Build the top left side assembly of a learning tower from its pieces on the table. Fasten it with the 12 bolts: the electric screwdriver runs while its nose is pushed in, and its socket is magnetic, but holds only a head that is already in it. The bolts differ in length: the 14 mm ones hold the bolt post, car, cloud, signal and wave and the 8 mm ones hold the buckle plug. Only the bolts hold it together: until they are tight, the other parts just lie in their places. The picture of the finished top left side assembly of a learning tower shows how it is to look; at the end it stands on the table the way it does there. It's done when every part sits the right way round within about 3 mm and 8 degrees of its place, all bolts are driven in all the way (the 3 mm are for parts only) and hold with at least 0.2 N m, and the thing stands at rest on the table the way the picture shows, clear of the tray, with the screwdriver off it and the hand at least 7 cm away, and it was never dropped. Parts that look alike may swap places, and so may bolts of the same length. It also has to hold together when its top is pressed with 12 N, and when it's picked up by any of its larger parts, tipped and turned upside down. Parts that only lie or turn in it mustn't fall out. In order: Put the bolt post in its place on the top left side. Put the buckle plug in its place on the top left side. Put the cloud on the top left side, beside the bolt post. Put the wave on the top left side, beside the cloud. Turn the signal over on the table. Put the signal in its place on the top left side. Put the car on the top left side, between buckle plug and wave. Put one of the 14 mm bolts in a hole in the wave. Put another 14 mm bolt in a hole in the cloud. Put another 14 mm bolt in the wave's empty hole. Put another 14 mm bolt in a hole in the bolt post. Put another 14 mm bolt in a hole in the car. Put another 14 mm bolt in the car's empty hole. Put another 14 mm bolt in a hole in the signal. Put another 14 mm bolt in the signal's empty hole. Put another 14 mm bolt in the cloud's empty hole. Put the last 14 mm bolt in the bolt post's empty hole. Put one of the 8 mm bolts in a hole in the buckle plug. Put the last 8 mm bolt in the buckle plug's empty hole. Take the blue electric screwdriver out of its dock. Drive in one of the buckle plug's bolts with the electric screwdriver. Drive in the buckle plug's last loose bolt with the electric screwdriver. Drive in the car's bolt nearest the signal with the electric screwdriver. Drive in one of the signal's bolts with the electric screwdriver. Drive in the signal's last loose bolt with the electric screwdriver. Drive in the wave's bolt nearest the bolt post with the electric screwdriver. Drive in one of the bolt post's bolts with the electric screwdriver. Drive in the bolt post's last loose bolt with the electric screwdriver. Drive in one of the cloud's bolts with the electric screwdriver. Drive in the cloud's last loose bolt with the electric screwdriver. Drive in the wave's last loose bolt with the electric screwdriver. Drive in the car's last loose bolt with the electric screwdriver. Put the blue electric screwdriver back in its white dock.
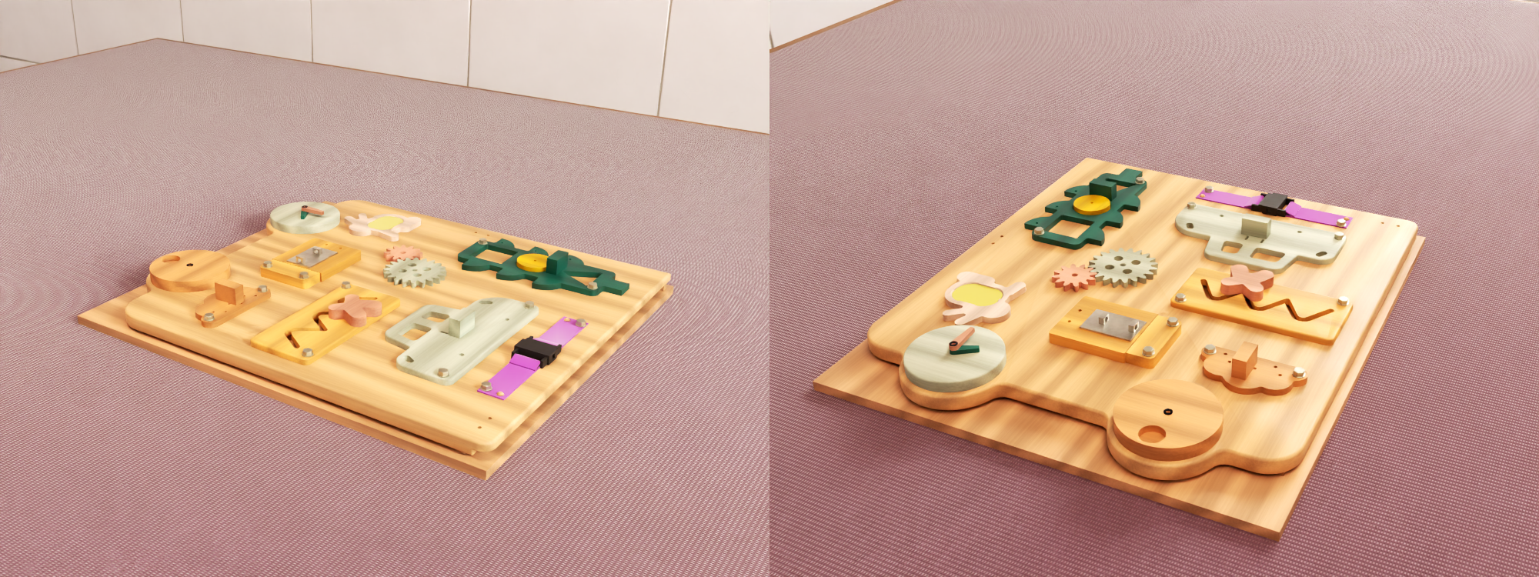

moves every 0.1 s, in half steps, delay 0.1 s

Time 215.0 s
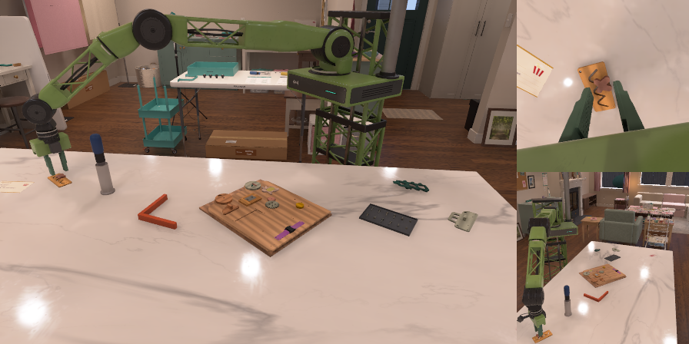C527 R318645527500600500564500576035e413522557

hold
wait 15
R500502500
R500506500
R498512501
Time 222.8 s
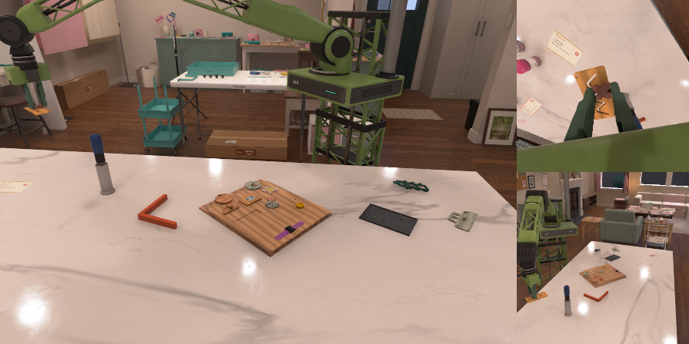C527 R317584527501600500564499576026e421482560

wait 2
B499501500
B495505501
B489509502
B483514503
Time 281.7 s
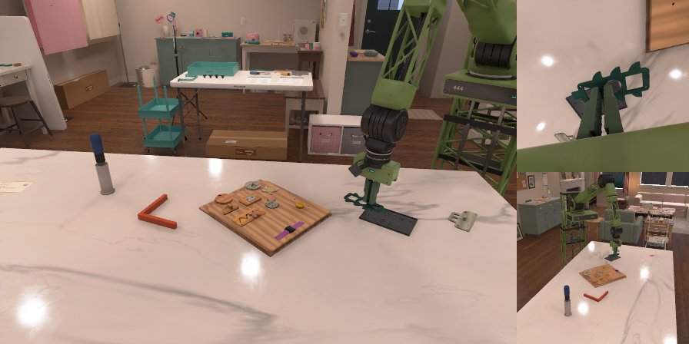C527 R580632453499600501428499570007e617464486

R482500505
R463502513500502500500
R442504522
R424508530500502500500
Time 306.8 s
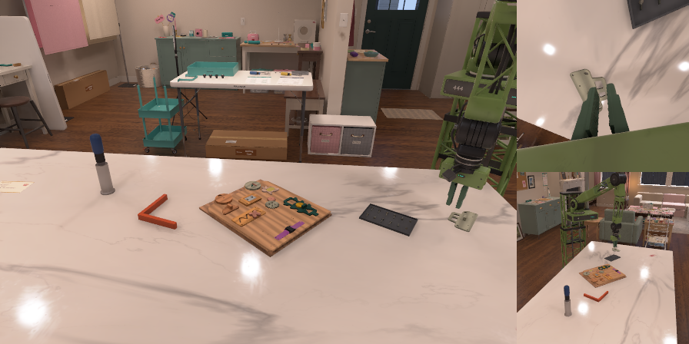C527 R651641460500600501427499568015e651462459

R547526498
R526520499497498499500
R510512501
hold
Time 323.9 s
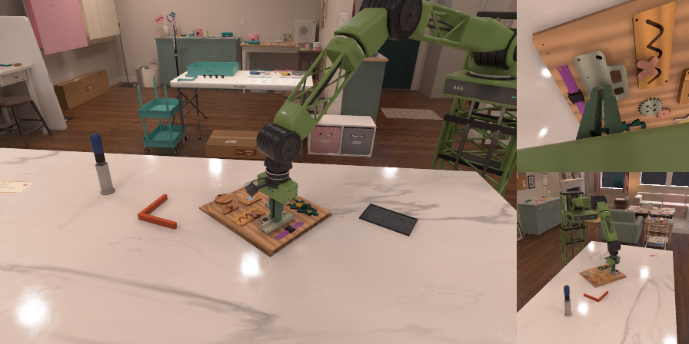C527 R514645450500600500431500572007e589508498

R501506502
R500506500
R500504500
R500504500
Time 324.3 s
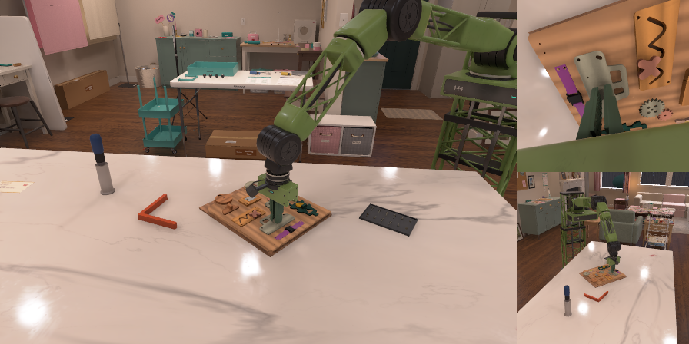C527 R514646450500600500431500572007e589509498

R500506500
hold
hold
R500506500
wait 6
R500506500500500500500
hold
hold
hold
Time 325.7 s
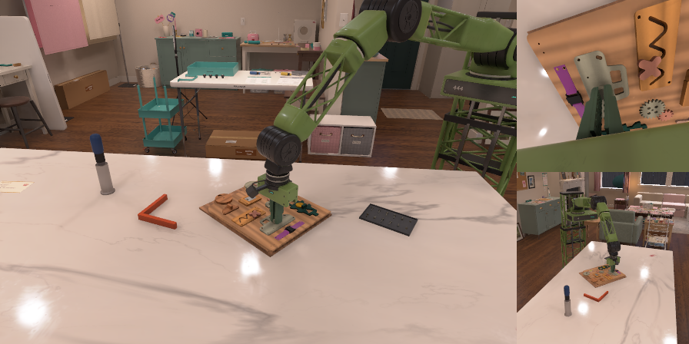C527 R514647450500600500431500572007e589509498

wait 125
R500502500
R500502500500500500514
R500502500500500500508
hold
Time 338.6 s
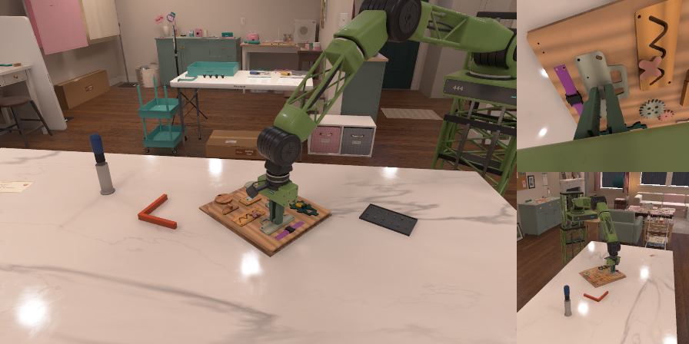C527 R514647450500600500431500572018e589509498

hold
R502498499
R502490499
R502480499
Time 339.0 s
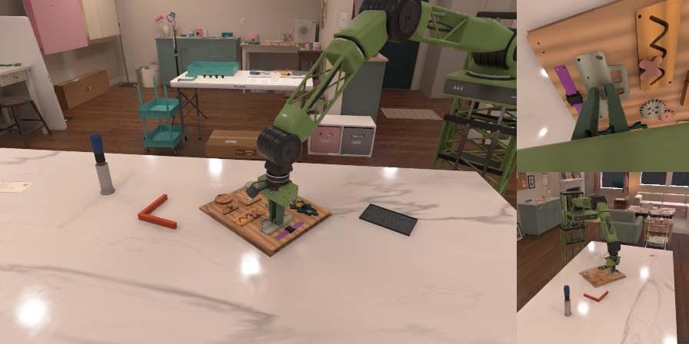C527 R515646450500600500431500572015e589509498

R508468502503500498500
R519458504504498495496
R538462503506496491500
R558474504513496487500
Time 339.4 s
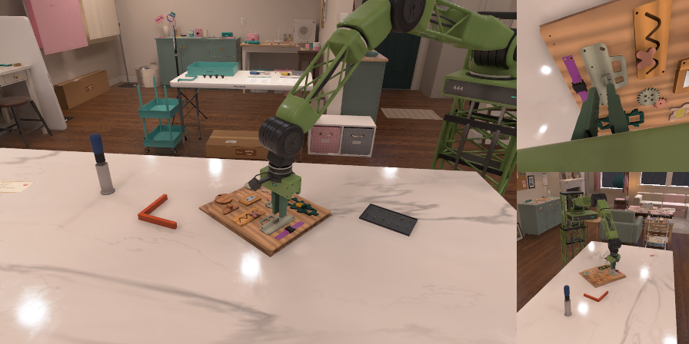C527 R519638451503600503430500571011e591501497

R584488504518496481500
R604494505520494477500
R610500506523492477500
R609504501525492476500
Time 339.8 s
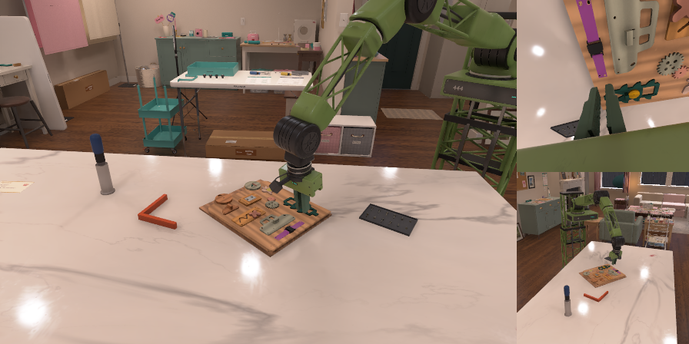C527 R540636452518597518427501568011e597497491

R612504502527492475500
R614500505527490475500
R614498508526490478500
R612498509529490478500
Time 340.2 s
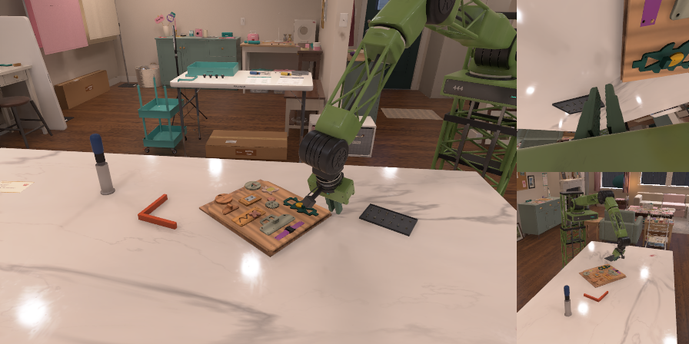C527 R564637452532588537422502563011e605498481

R610498506529490478500
R609500504529490478500
R606500503532488479500
R604502505533488480500
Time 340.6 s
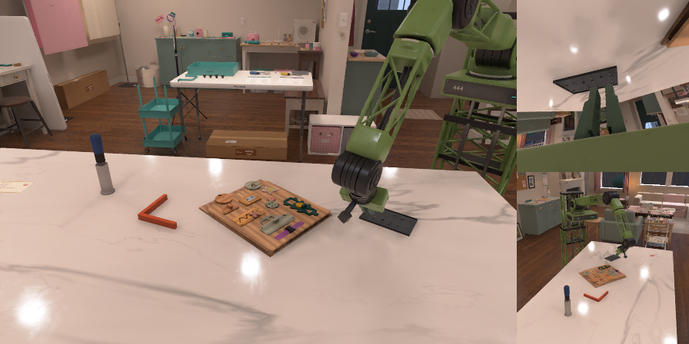C527 R587636453540572557418501557011e614501470

R593510502529488483500
R579518502524490486500
R557522503518494490500
R537518504510496493500
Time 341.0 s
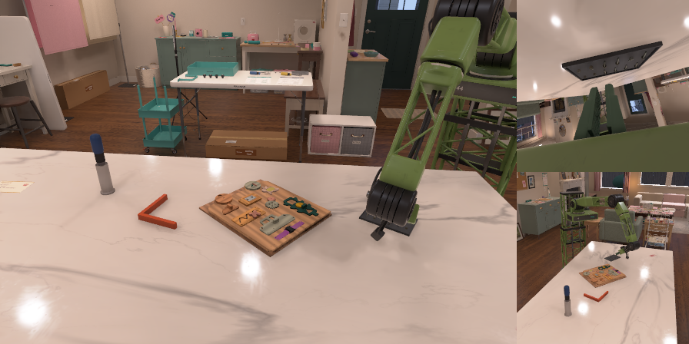C527 R605640454542556571414499551011e622510460

R518508502505498497500
R507504500
hold
hold
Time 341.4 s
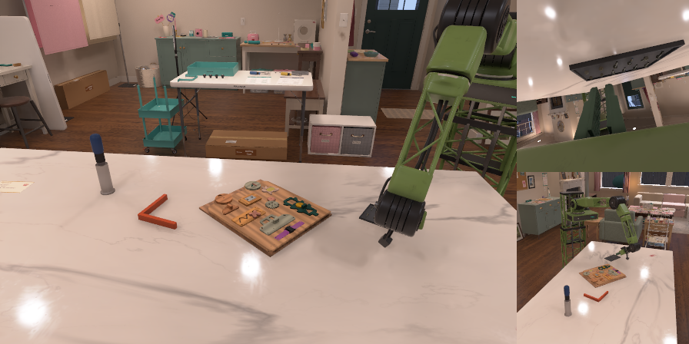C527 R607640454542554573413500550011e623511459

hold
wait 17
R503502505
R505506511
R511512519
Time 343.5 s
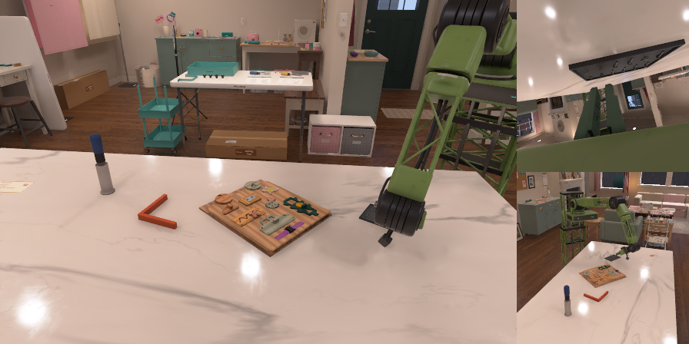C527 R608641455542554573413500550011e623511459

R515516526
R518518531
R517518529
R513516523500498500500
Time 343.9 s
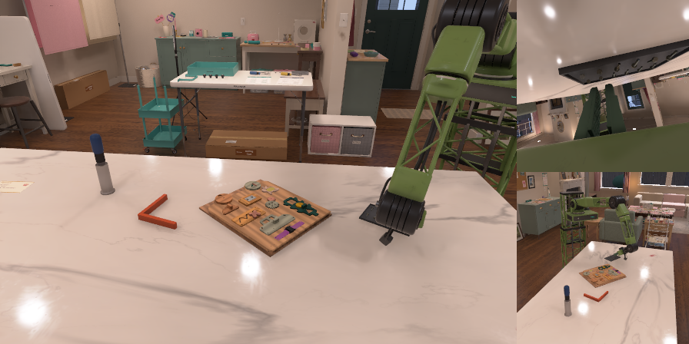C527 R611644461542554573413500550011e622511460

R507516514
R506512508
R502510503
hold
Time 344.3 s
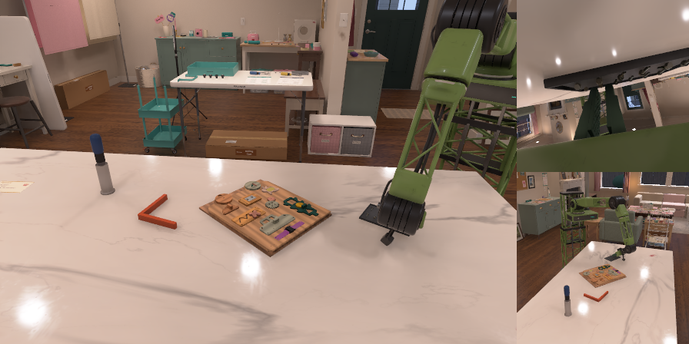C527 R613647464541554573413500549011e622512459

hold
hold
R500502500499500498489
hold
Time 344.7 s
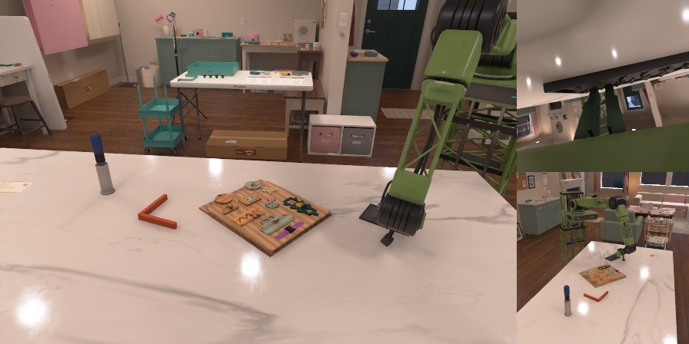C527 R613648464542554573413500549008e622512459

hold
hold
R500500500
hold
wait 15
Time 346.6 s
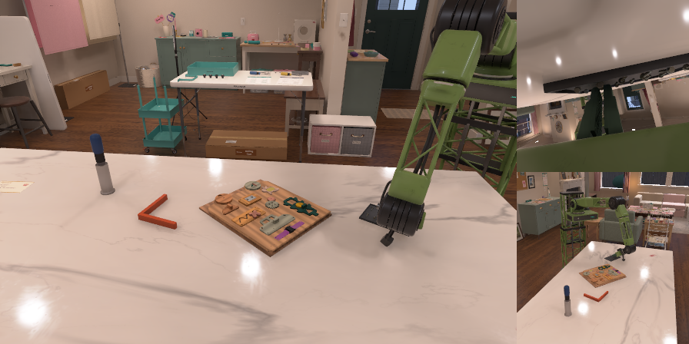C527 R613648464542554573413500549006e622512460

R500494500
R500486500
R500472500
R496462498498502501500
R482458495491504501500
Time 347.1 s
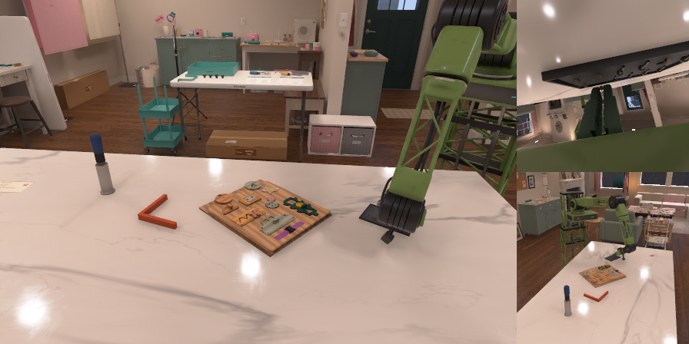C527 R612644464542554573413500549006e622507460

R465462495486506500500
R442476493477510501500
R421488490468512502500
R410496491462512504500
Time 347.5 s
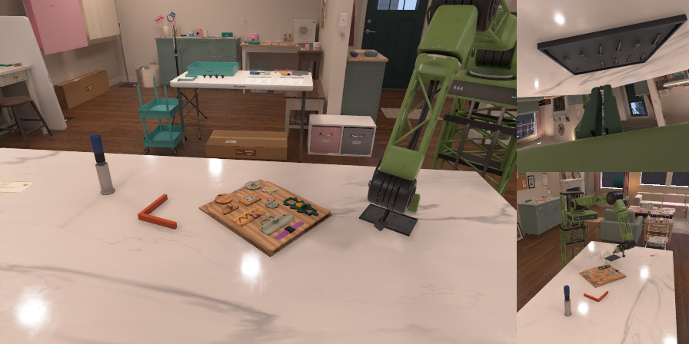C527 R603637462545564562416507554006e616498469

R404500490461512507500
R398502489461512510500
R396506488460510512500
R397504487461508514500
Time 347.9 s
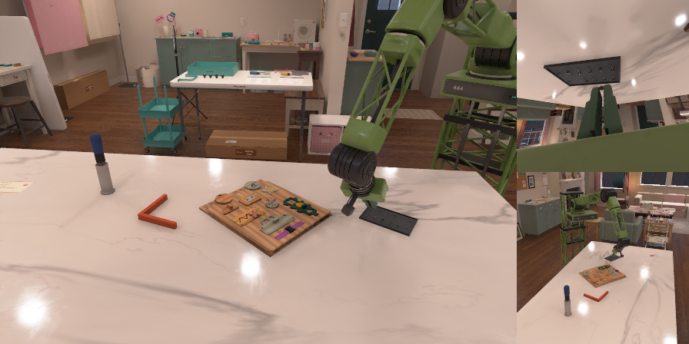C527 R581637460545581537420519557006e605493483

R401502485465508516500
R398500482466506518500
R394500482466504518500
R394500482468504521500
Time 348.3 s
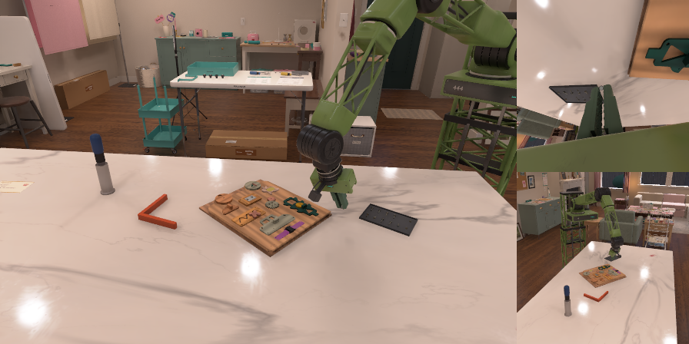C527 R559637457537592513420524556006e597492494

R394502482470504523500
R397502483472504523500
R396500485473504525500
R395498487475502527500
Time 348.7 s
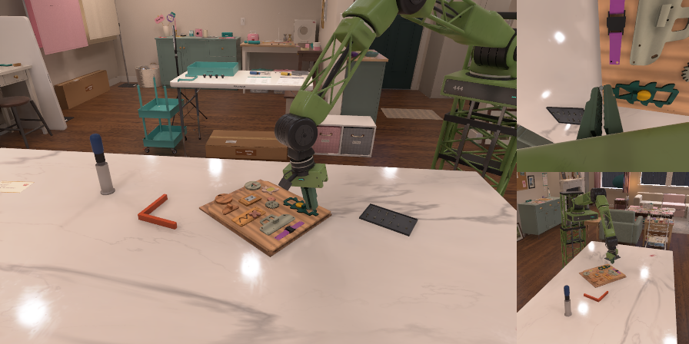C527 R536638453521597492418523553006e591493502

R393498488477502527500
R392500486480502528500
R395500484481502529500
R400504483483502528500
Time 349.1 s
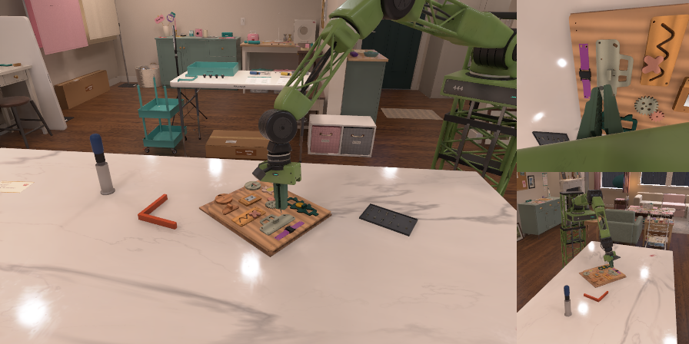C527 R513637451502597476415514551006e586498508

R407510483486502529500
R421522486488502525500
R440526490490502521500
R461526492495500513500
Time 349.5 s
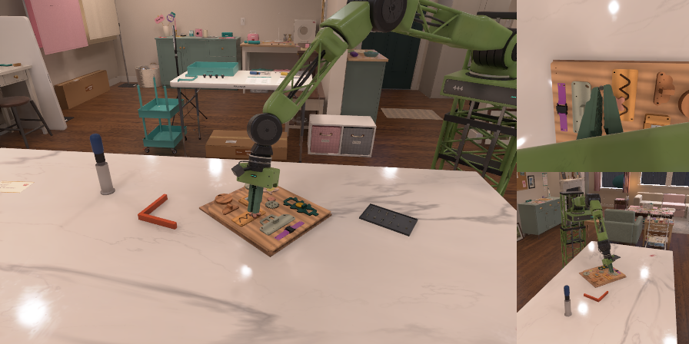C527 R494639448484593467414503551006e582508511

R481522493497500507500
R494514494
R499506498499500503500
hold
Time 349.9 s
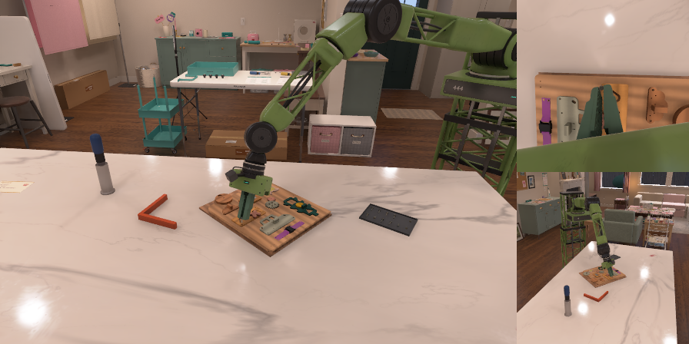C527 R489643447479591465414500551006e582511510

hold
hold
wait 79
R500502500
R500506500
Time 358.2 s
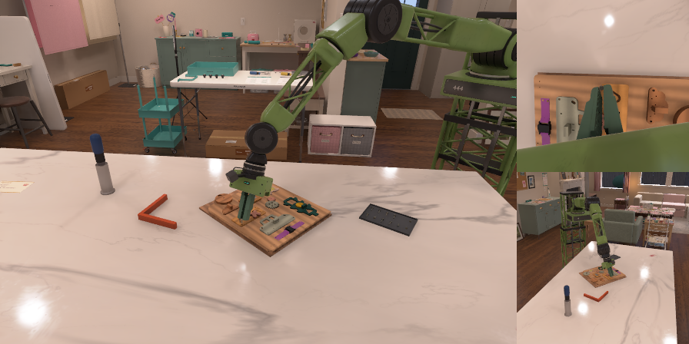C527 R490643447479591465414499551006e582511510

R500508500
R500508500
R500506500
R500504500
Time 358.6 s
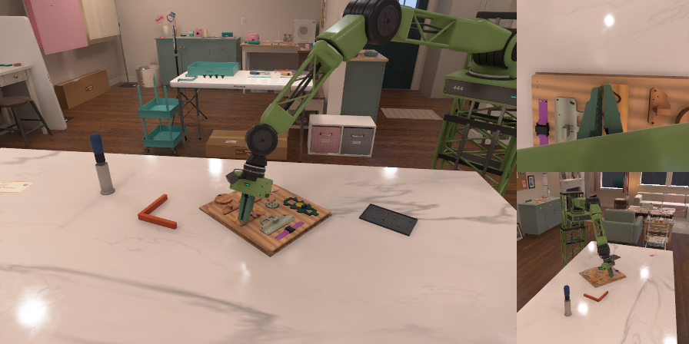C527 R490645447479591465414500551006e581512510

R500506500
hold
R500504500
hold
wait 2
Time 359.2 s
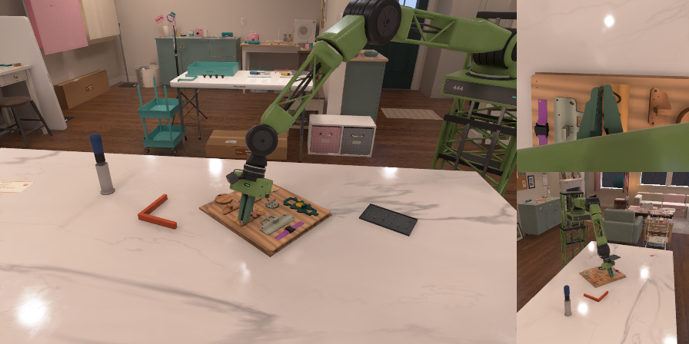C527 R490645447479591465414500551006e581512510

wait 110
R500502500
R499500503
hold
hold
R500502500
hold
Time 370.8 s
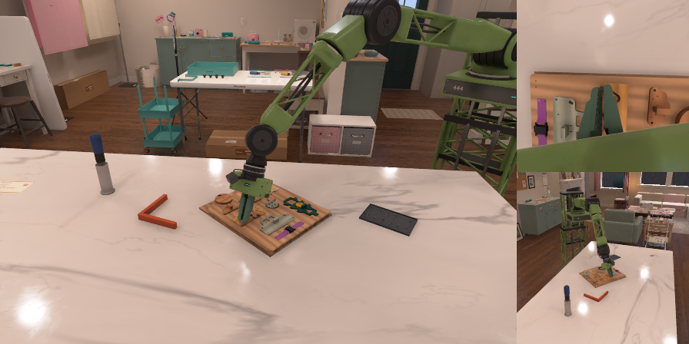C527 R490645448479591465414500551006e581512511

R500504500
R500504500
R500504500
R500504500
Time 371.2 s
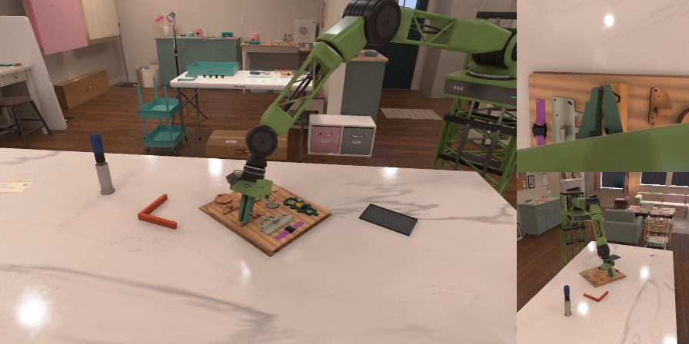C527 R490646448479591465414500551006e581513511

R500504500
R500504500
R500506500
hold
hold
hold
hold
R500504500
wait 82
R499500498
R499498498
hold
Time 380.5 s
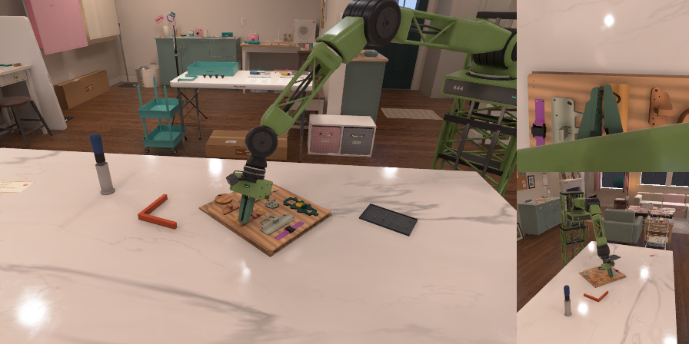C527 R489646447479591465414500551006e581513510

R500498500500500500514
R500500500500500500504
R500494500
R500488500
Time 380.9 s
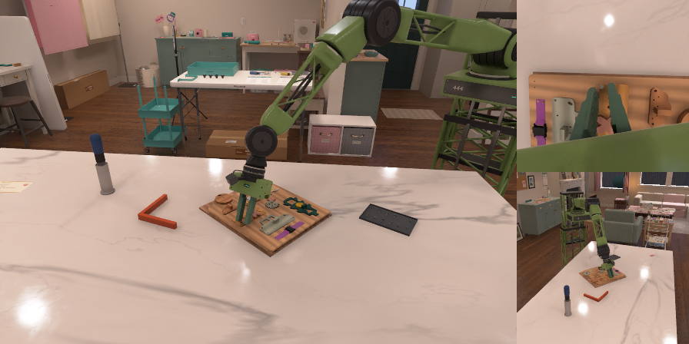C527 R490646447479591465414500551013e581513510

R500468500
R502448499
R502446499
R502460499
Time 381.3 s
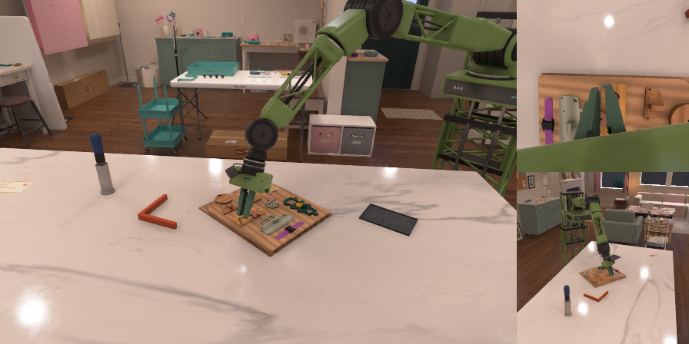C527 R490637447478591465414499551010e583505511

R503478501
hold
hold
hold
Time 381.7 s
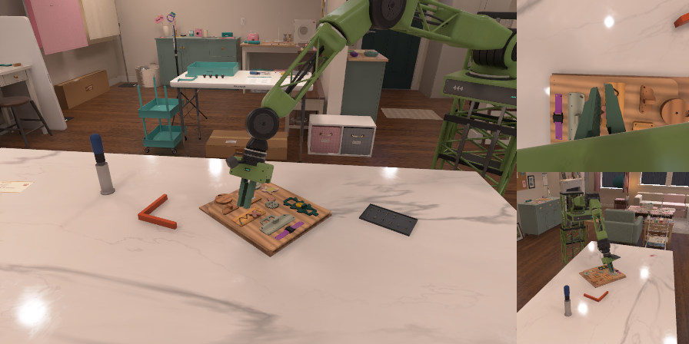C527 R490633447479591465414499551010e583502511

hold
hold
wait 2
B496505494
B487515481
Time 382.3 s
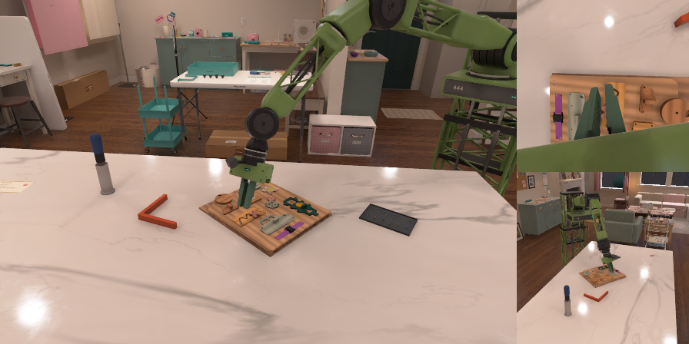C527 R490633448479591465414500551010e583502512

B477527466
B470534457
B467533456
B472526464
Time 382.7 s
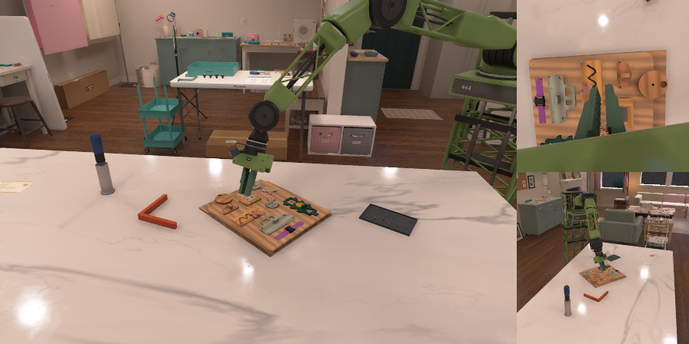C527 R491633473475591468420500560010e592502529

B483516478
hold
hold
hold
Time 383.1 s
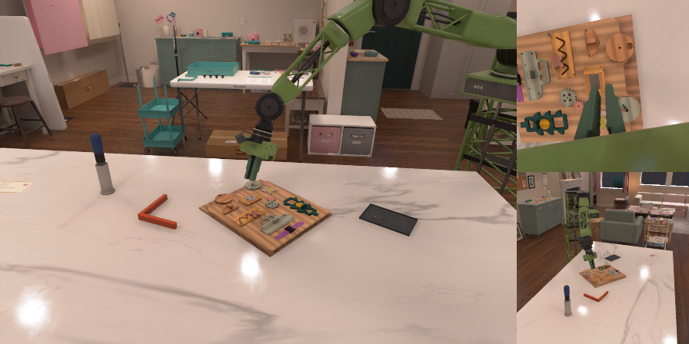C527 R493633487473591469423500564010e595502535

hold
hold
hold
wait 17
R508500497501500497500
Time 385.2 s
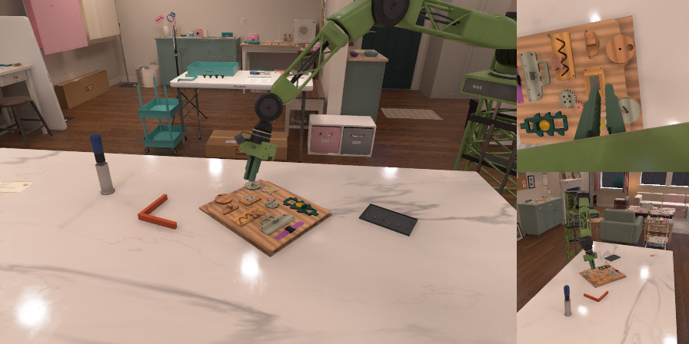C527 R493633487473591469423500564010e595502535

R517502493501498494500
R537504487501496487500
R559508480504496481500
R580506472508494473500
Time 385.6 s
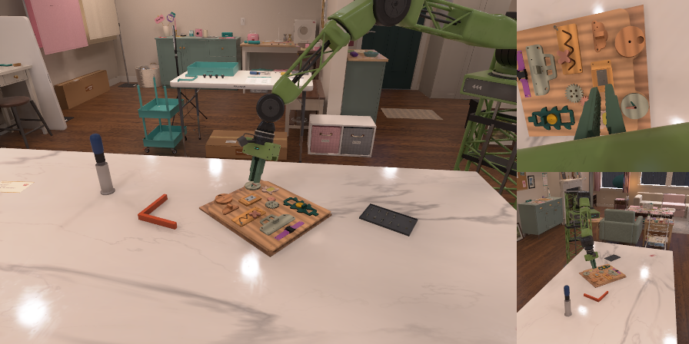C527 R501634484482594470422506563010e596501533

R596506467511492466500
R601504464514492464500
R603504460517492464500
R602502462518492466500
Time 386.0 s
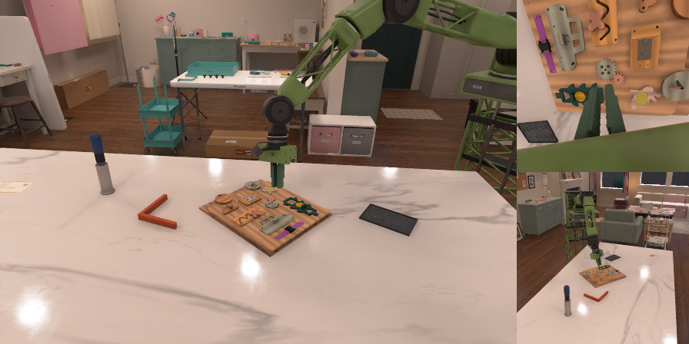C527 R522635476508597479422519560010e600500524

R603504467522492468500
R605504466526492468500
R606504460528492469500
R605504459532492472500
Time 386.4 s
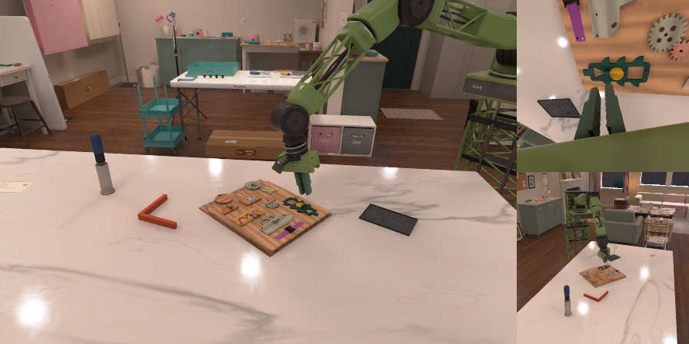C527 R545635468530595497424526559010e605502511

R603502460534492475500
R600502459535492477500
R601500461538490477500
R601504464542490479500
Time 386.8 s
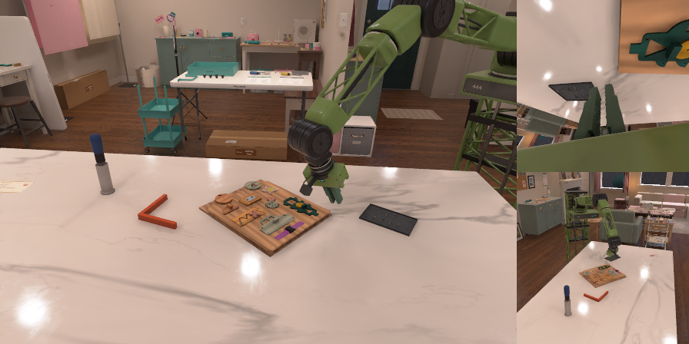C527 R567635459546586523425524561010e613509495

R602506465543490485500
R600508466544488487500
R596504460545488489500
R585512462543490493500
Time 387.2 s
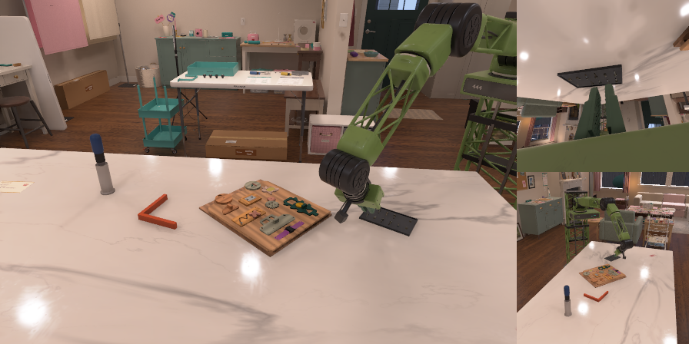C527 R588637451550569552421511561010e625520477

R573520468537490497500
R552524480527492497500
R533520488518496498500
R516512494509498499500
